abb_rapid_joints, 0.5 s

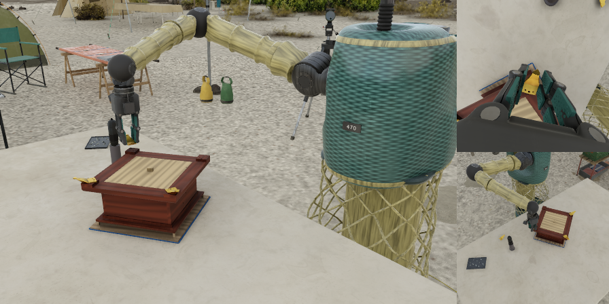R joints 165 71 7 107 -75 -77 127, 606 -596 186, 0 0 -100, -95 31 0, 28. Torso joints 575. Base. Camera 1361 551 661, -68 -63 -37, -67 74 -1
MoveAbsJ [164.9,71.2,7.0,106.9,-74.9,-76.6,127.0], vmax, fine, tool0;
g_MoveTo 28.2;
Set_torso [574.8];
Set_base [0.0,0.0,0.0];

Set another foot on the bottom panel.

MoveAbsJ [162.2,70.2,8.2,107.4,-74.6,-74.5,128.6], vmax, fine, tool0;
g_MoveTo 18.5;
Set_torso [572.9];
